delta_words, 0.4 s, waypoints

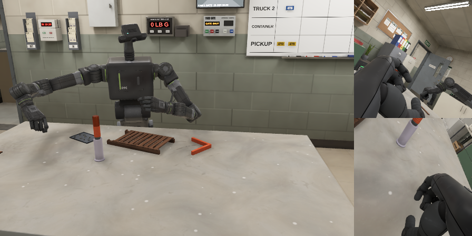R -660 517 1373, 1 100 0, 80 -1 -60, 18, tips 17 24 106, 17 70 107, 6 44 74, -10 40 66, -21 39 60. L -201 402 1502, -99 3 13, 12 51 85, 18, tips 17 -23 106, 17 -70 108, 7 -44 74, -10 -40 66, -21 -39 59. Base. Camera 618, 0 31 95, 100 1 0

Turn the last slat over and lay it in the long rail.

R left 22 down 19 near 18 cw 2 tipleft 1 open 1t500499500i500500500m500500500r500500499l500500500 L right 10 up 17 near 3 tipaway 10 ccw 9 tipleft 12 open 1t500500500i500501500m500500500r500500500l499500499 B500500500
